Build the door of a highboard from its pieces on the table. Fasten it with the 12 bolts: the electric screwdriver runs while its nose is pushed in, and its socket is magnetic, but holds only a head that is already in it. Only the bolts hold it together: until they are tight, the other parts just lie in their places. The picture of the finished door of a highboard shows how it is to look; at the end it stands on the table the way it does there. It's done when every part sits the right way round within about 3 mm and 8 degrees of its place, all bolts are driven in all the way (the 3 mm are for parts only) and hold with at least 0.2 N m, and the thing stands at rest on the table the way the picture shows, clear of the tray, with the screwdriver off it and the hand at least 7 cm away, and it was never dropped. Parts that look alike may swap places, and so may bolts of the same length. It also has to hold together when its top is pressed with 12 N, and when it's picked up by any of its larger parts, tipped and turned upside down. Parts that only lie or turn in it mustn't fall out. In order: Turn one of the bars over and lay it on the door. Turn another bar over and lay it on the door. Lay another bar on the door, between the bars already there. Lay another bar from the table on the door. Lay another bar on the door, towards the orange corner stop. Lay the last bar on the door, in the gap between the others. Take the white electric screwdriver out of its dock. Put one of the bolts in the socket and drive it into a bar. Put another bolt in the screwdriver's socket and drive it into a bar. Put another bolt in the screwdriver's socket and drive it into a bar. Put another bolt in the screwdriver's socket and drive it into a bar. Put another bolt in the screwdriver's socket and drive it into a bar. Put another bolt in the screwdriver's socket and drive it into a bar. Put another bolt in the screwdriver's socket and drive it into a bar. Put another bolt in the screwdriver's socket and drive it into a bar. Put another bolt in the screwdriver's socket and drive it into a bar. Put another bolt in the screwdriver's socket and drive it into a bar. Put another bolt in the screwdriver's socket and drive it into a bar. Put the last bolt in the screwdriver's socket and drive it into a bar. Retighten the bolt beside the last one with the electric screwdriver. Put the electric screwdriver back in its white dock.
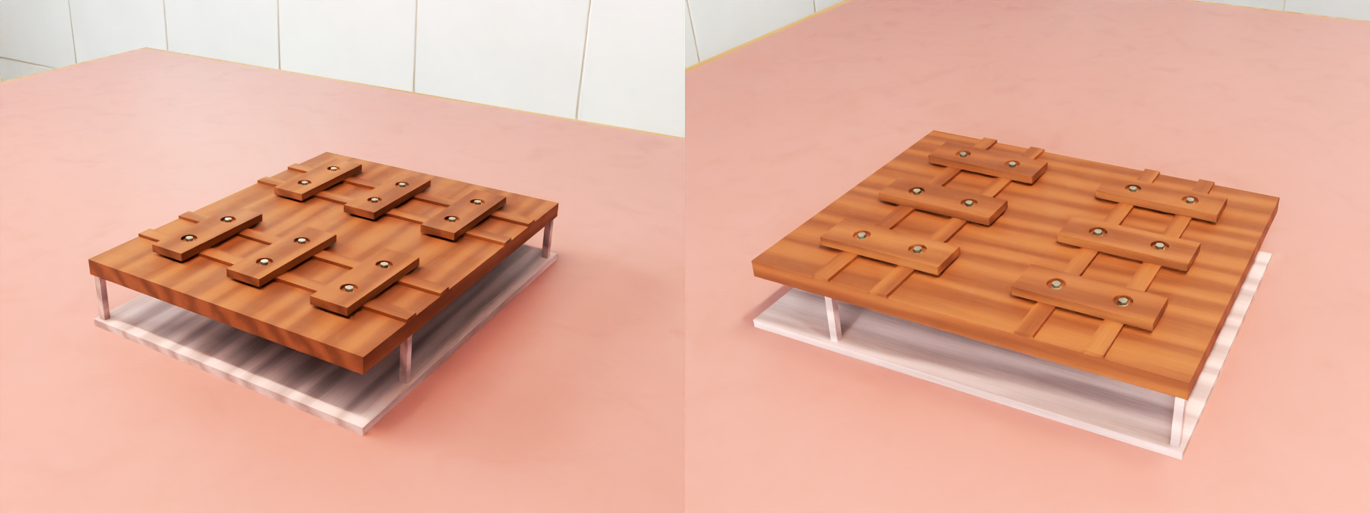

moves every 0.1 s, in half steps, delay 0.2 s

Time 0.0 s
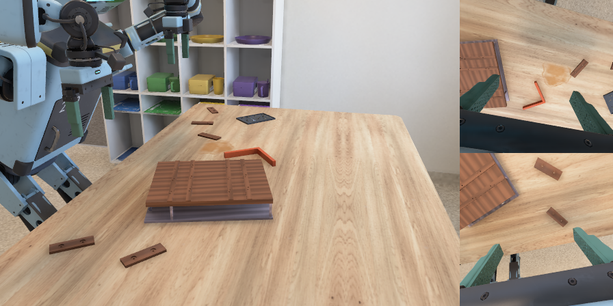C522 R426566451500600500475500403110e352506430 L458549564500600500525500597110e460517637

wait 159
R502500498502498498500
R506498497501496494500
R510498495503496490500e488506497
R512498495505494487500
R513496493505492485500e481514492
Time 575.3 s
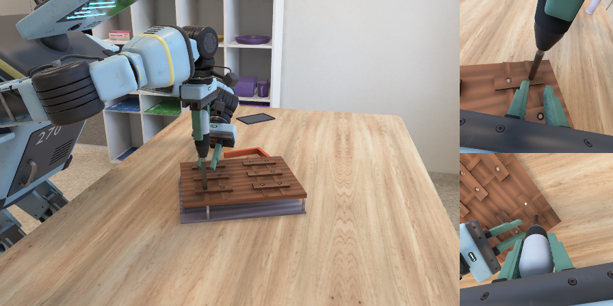C522 R481580473501600499472499404036e429540419 L483605481471558424406497533026e466581591

L510496483479544512500
L509500485479538510500
L503502488481528508500
L499504494486518505500
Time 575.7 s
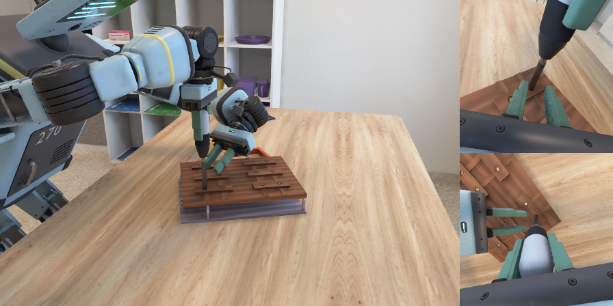C522 R481580473501600499472499404036e429540419 L486604477440544433424497565026e467583569

L498504498494508503500
hold
L500500500500500500500
hold
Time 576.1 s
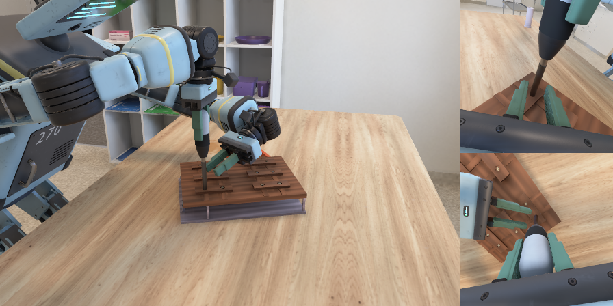C522 R481580473501600499472499404036e429540419 L486604476431536437433501574026e466583563

hold
hold
hold
hold
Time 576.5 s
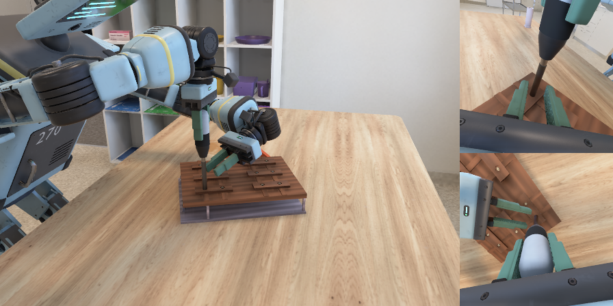C522 R481580473501600499472499404036e429540419 L486604476431536437433501574026e466583562

hold
hold
hold
hold
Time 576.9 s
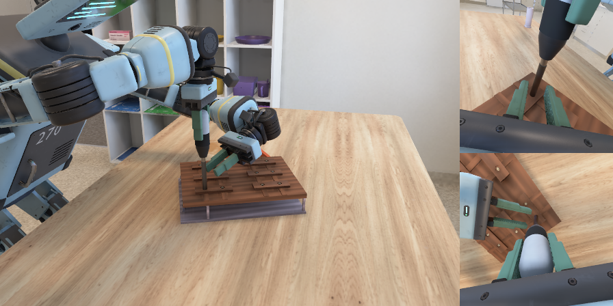C522 R481580473501600499472499404036e429540419 L486604476431536437433501574026e466583562

hold
hold
hold
hold
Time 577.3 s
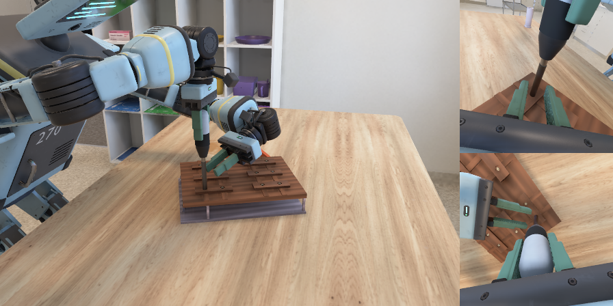C522 R481580473501600499472499404036e429540419 L486604476431536437433501574026e466583562

hold
hold
L496502496
L491504493
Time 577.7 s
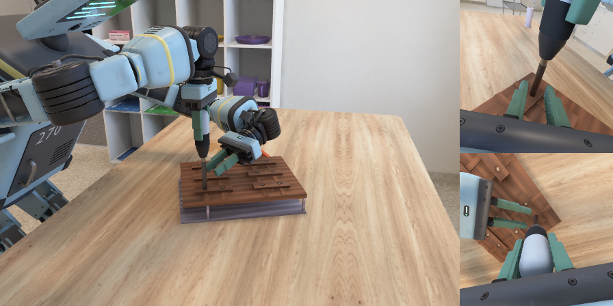C522 R481580473501600499472499404036e429540419 L486604476431536437433501574026e466583562

L487506489
L487506487
L484506486
L482506486
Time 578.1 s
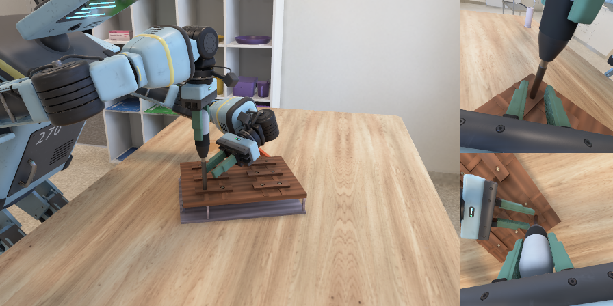C522 R481580473501600499472499404036e429540419 L484605474431536437433501574026e465584562

L485508487
L487508489
L491504493
L496502496
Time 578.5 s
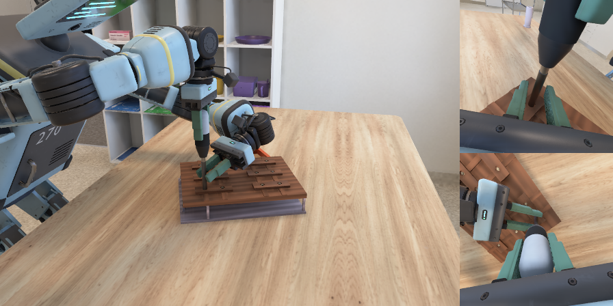C522 R481580473501600499472499404036e429540419 L480607471431536437433501574026e465586562

hold
L500500500500500500474
hold
hold
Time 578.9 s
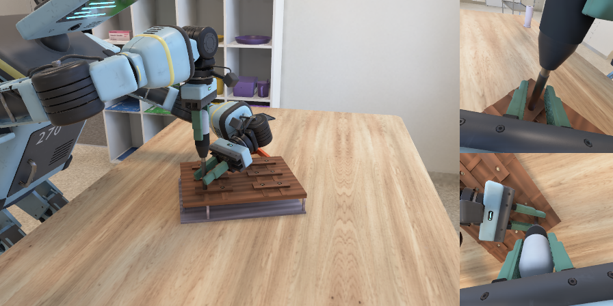C522 R481580473501600499472499404036e429540419 L479607470431536437433501574026e465586562

hold
hold
hold
hold
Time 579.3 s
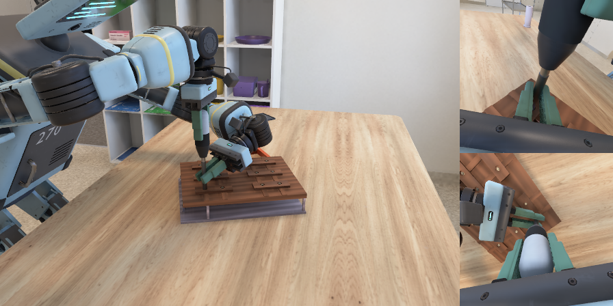C522 R481580473501600499472499404036e429540419 L479607470431536437433501574011e465586562

hold
hold
hold
hold
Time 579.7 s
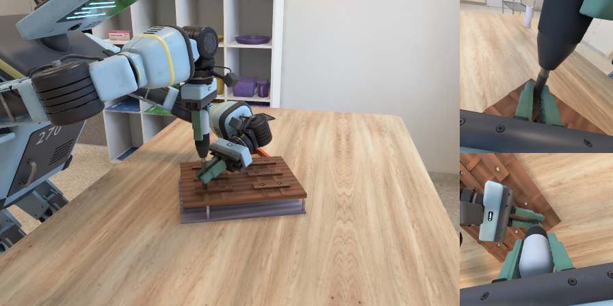C522 R481580473501600499472499404036e429540419 L479607470432536437433502574011e465586562

hold
hold
hold
hold
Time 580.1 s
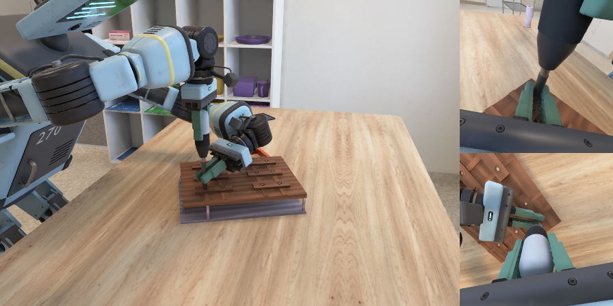C522 R481580473501600499472499404036e429540419 L479607470432536437433502574011e465586562

hold
hold
hold
hold
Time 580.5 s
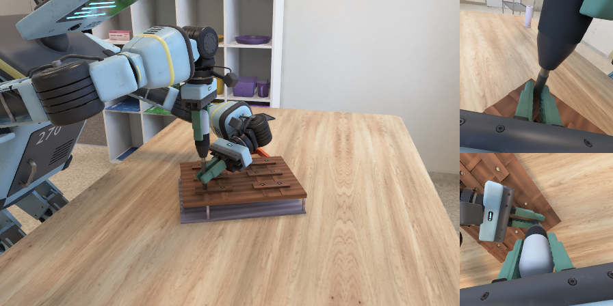C522 R481580473501600499472499404036e429540419 L479607470432536437433502574011e465586562

hold
hold
hold
hold
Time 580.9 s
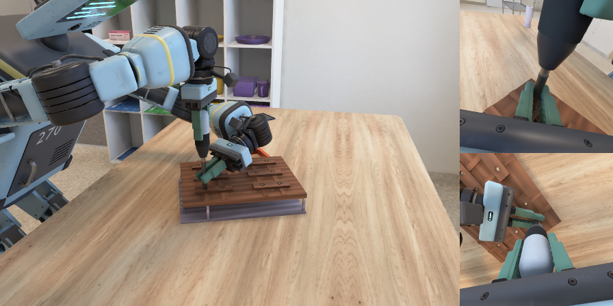C522 R481580473501600499472499404036e429540419 L479607470432536437433502574011e465586562

hold
hold
hold
hold
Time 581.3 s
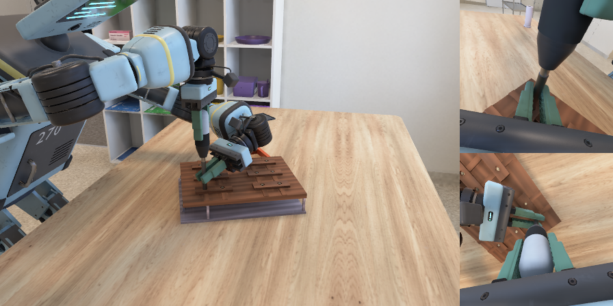C522 R481580473501600499472499404036e429540419 L479607470432536437433502574011e465586562

hold
hold
hold
hold
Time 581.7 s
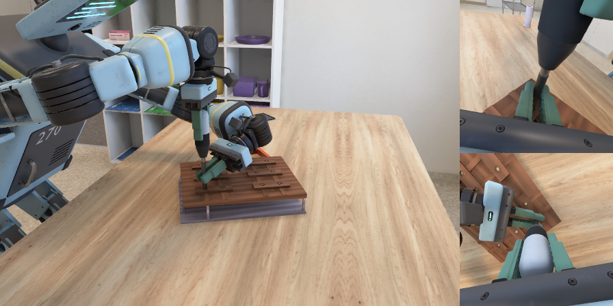C522 R481580473501600499472499404036e429540419 L479607470432536437433502574011e465586562

L500500500502498502500
L500500500502490502500
L502500500502482502500
L502500500502480502500
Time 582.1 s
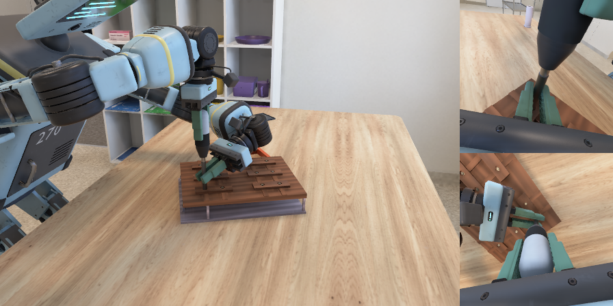C522 R481580473501600499472499404036e429540419 L479607470432536436431502573011e465587564

L502500500502480502500
L502500502502480502500
L502500502502482502500
hold
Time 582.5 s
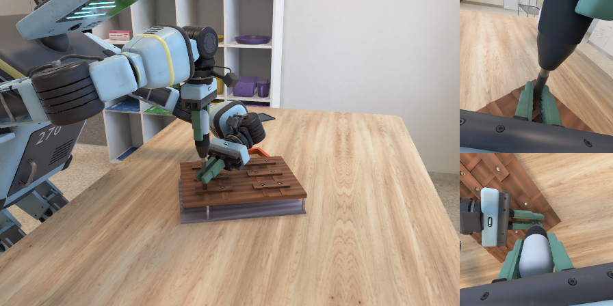C522 R481580473501600499472499404036e429540419 L480607470443536426421502562011e464590573

L500500502502498504500
hold
hold
hold
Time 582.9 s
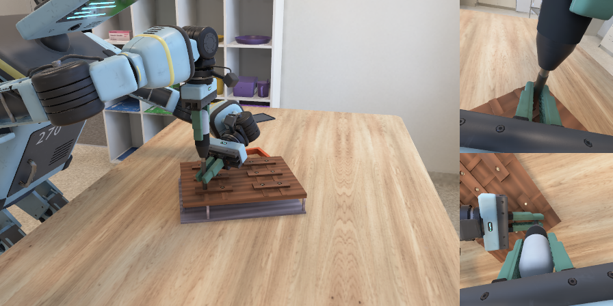C522 R481580473501600499472499404036e429540419 L480607470448536423418502557011e464591575

hold
hold
L500500502502498504500
L500500502502492504500e502496516
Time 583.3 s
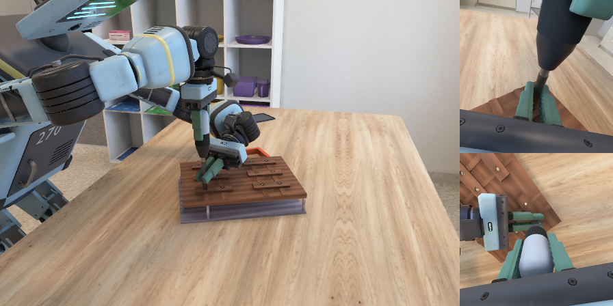C522 R481580473501600499472499404036e429540419 L480607470448536423418503557011e464591575

L500500502502486504500
L500500502502482504500
L500500502502482504500
L500500502502482504500
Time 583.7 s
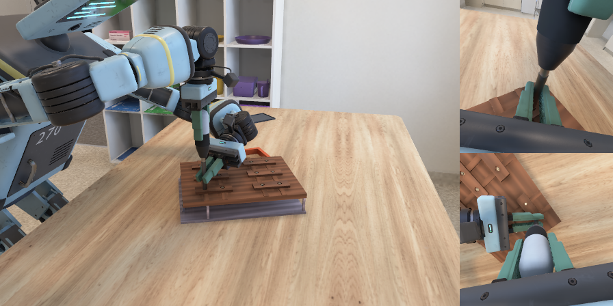C522 R481580473501600499472499404036e429540419 L480607470454536419414502550011e464592580

L500500502502482504500
L500500502502482504500
L500500502502482504500
L500500502502482502500
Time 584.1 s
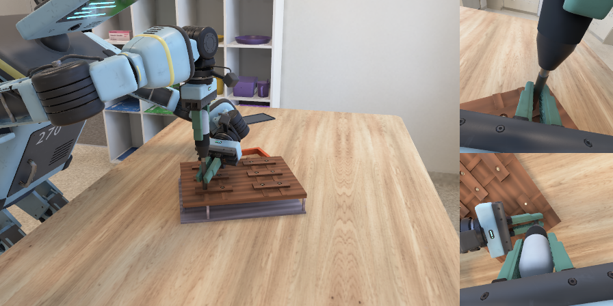C522 R481580473501600499472499404036e429540419 L481607469466536413407502537011e463592586

L500500502502484502500
hold
hold
hold
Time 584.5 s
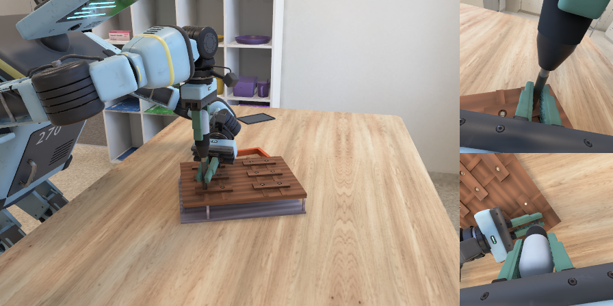C522 R481580473501600499472499404036e429540419 L481607469477536410403502526011e462592590

hold
hold
hold
L498500502500498504500
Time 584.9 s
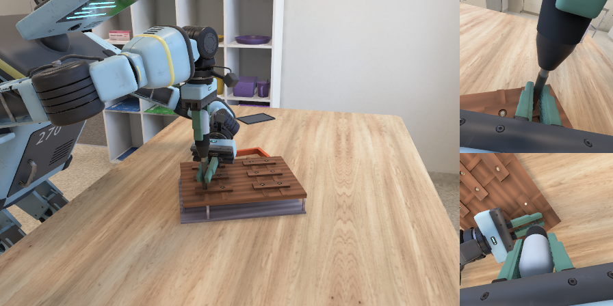C522 R481580473501600499472499404036e429540419 L481607469477536410403502526011e462592590

L498500502500492504500
L500500502502484504500
L500500502502480504500
L500500502502480504500
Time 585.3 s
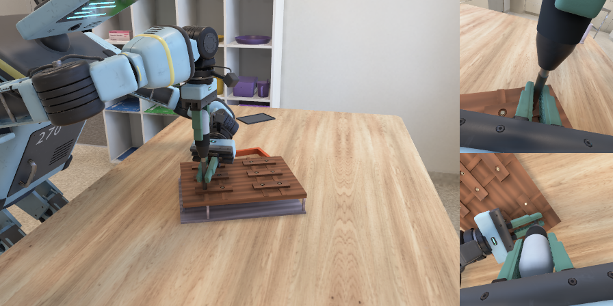C522 R481580473501600499472499404036e429540419 L481607469481536409402502521011e462591592

L500500502500480504500
L500500502500480504500
L500502502500482504500
L500502502502482504500
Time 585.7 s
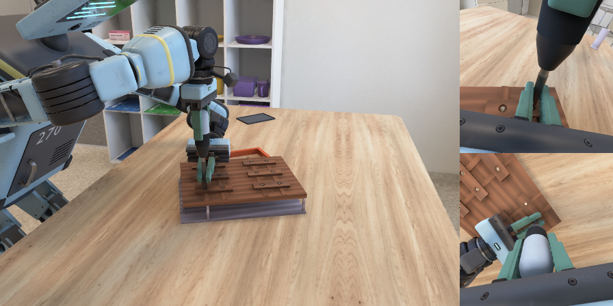C522 R481580473501600499472499404036e429540419 L482607469496536407400502505011e464586596

L498502502502482502500
L498502502500482502500e492516505
L498502502500488502500
hold
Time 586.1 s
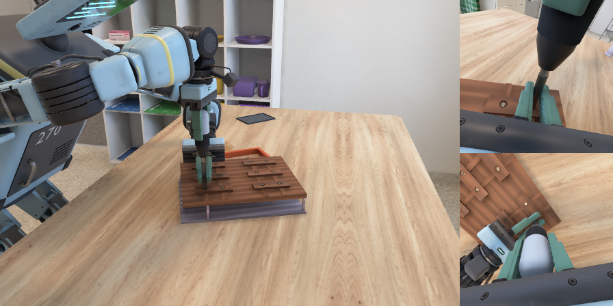C522 R481580473501600499472499404036e429539419 L482607469509536407400502491011e463585597

hold
L498502500500500502500
hold
hold
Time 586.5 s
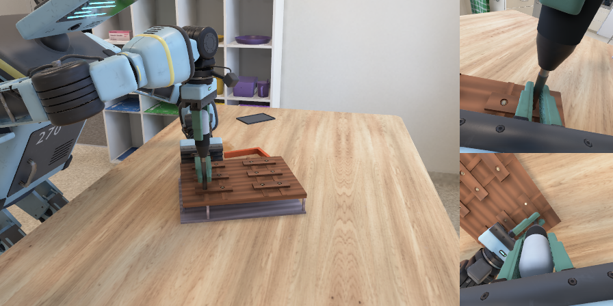C522 R481580473501600499472499404036e429539419 L482607470512536407401502487011e463586597

hold
hold
hold
hold
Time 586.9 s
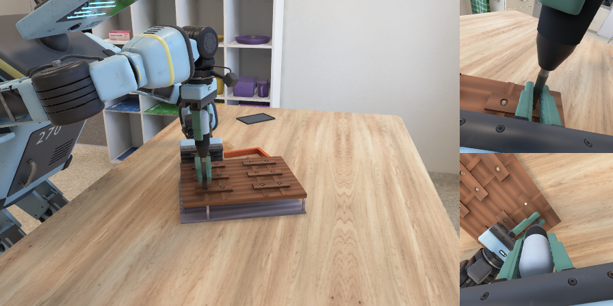C522 R481580473501600499472499404036e429539419 L482607470512536407401502487011e463587597

hold
hold
hold
hold
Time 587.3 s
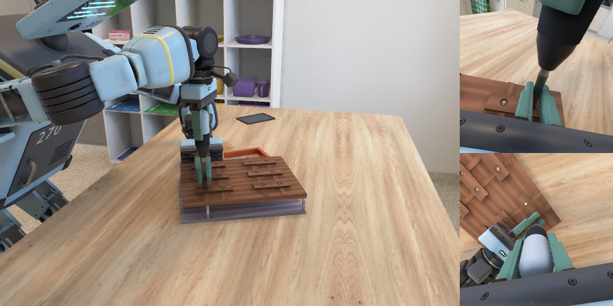C522 R481580473501600499472499404036e429539419 L482607470512536407401502487011e463587597

hold
hold
hold
hold
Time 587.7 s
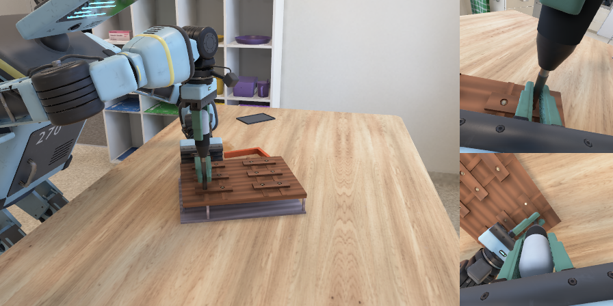C522 R481580473501600499472499404036e429539419 L482607470512536407401502487011e463586597

hold
hold
hold
hold
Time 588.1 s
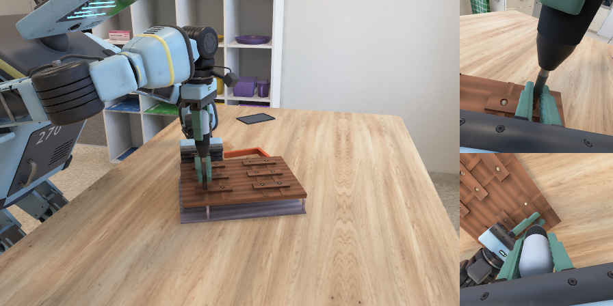C522 R481580473501600499472499404036e429539419 L482607470512536407401502487011e463587597

hold
hold
hold
hold
